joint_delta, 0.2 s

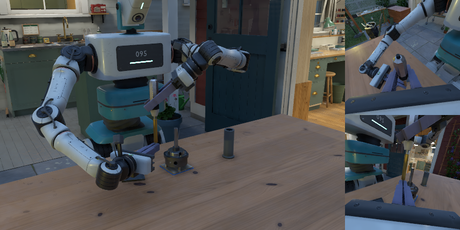R joints 54 34 -69 56 -32 100 -108, 409 -97 105, -53 85 -7, 85 53 0, 3. L joints 86 18 -75 84 -55 74 123, 395 -106 250, -38 -66 -64, -86 50 0, 30. Torso joints 306. Base. Camera 1305 -593 540, -81 51 -30, 54 84 -1

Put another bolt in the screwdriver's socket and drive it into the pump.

R500500501501504501500501 L494502496504496495497470 B500500500
